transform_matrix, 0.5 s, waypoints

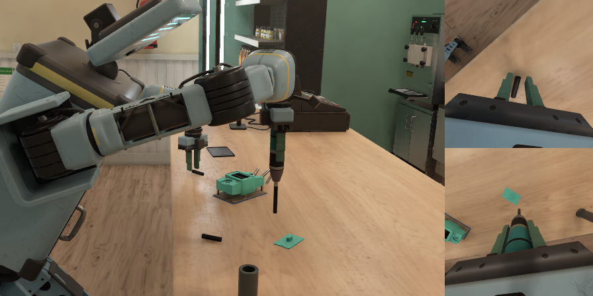R 550 -10 250, 3 0 -100, 1 -100 0, 36. L 360 627 24, 1 0 -100, 74 67 0, 27. Base. Camera 303 -1183 578, 9 96 -26, 100 -9 2
right matrix: 0.999 0.007 0.034 0.550 0.007 -1.000 0.001 -0.010 0.034 -0.001 -0.999 0.250; gripper: 0.036
left matrix: -0.672 0.741 0.007 0.360 0.741 0.672 -0.002 0.627 -0.006 0.004 -1.000 0.024; gripper: 0.027
base: 0.000 0.000 0.000

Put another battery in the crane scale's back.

right matrix: 0.999 0.007 0.031 0.549 0.007 -1.000 -0.007 -0.010 0.031 0.007 -0.999 0.251; gripper: 0.000
left matrix: -0.672 0.741 0.008 0.359 0.741 0.672 -0.002 0.627 -0.007 0.005 -1.000 0.016
